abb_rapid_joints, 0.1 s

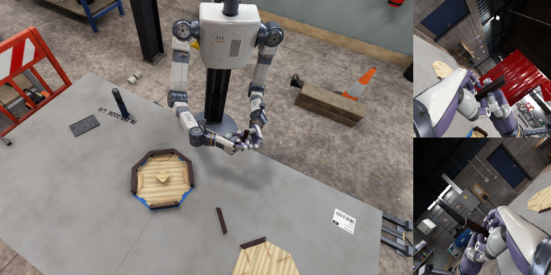R joints 34 8 -23 77 104 -52 8, 596 61 288, -35 94 0, 92 34 18, 7, tips 17 31 106, 18 62 108, 7 45 63, -11 43 56, -22 42 51. L joints 7 0 -11 105 50 -16 42, 608 44 269, 48 -87 12, -85 -50 -15, 16, tips 17 -25 106, 17 -69 107, 6 -44 74, -10 -40 66, -21 -39 60. Torso joints 710. Base. Camera 1082 -164 1048, -54 6 -84, 3 100 5
T_ROB_R: MoveAbsJ [34.3,7.7,-22.8,77.4,104.4,-52.2,8.2], vmax, fine, tool0;
T_ROB_R: g_MoveTo 7.4;
T_ROB_R: Set_thumb [17.1,31.0,106.4];
T_ROB_R: Set_index [17.8,62.1,107.6];
T_ROB_R: Set_middle [6.5,44.7,62.9];
T_ROB_R: Set_ring [-10.5,43.3,55.7];
T_ROB_R: Set_little [-21.7,41.6,51.2];
T_ROB_L: MoveAbsJ [6.6,-0.3,-10.9,105.3,49.7,-16.1,42.2], vmax, fine, tool0;
T_ROB_L: g_MoveTo 16.3;
T_ROB_L: Set_thumb [16.7,-24.9,106.2];
T_ROB_L: Set_index [17.1,-68.8,107.3];
T_ROB_L: Set_middle [6.4,-43.6,73.9];
T_ROB_L: Set_ring [-9.9,-40.3,65.8];
T_ROB_L: Set_little [-20.9,-38.6,60.0];
Set_torso [709.9];
Set_base [0.0,0.0,0.0];

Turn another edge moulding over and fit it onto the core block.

T_ROB_R: g_MoveTo 0.0;
T_ROB_R: Set_thumb [17.2,34.0,105.3];
T_ROB_R: Set_index [18.5,57.1,105.0];
T_ROB_R: Set_middle [6.5,44.2,63.3];
T_ROB_R: Set_ring [-10.8,43.7,55.4];
T_ROB_R: Set_little [-21.2,41.4,51.6];
T_ROB_L: g_MoveTo 12.6;
T_ROB_L: Set_thumb [17.3,-27.6,106.2];
T_ROB_L: Set_index [17.5,-65.0,107.3];
T_ROB_L: Set_middle [6.5,-43.7,73.7];
T_ROB_L: Set_ring [-9.9,-40.1,65.6];
T_ROB_L: Set_little [-20.8,-38.6,60.0];
Set_base [0.1,0.0,0.0];
